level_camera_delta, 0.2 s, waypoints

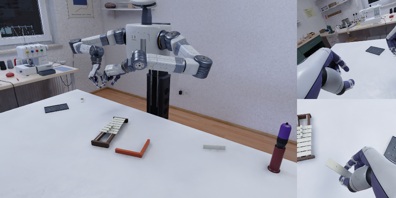R -295 438 1294, 53 84 -8, -70 38 -61, 4, tips 16 34 124, 16 62 125, 6 45 63, -11 43 56, -22 42 51. L -201 338 1059, -33 88 34, 94 34 3, 11, tips 15 -28 125, 15 -65 125, 6 -43 74, -10 -40 66, -22 -39 60. Base. Camera 617, 0 38 93, 100 -1 0

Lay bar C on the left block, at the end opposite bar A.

R508479486496507484496t501511497i502489496m500500500r500500500l501499500 L502503512513497513501t500501500i500500500m500500500r500500500l500500500 B500500500
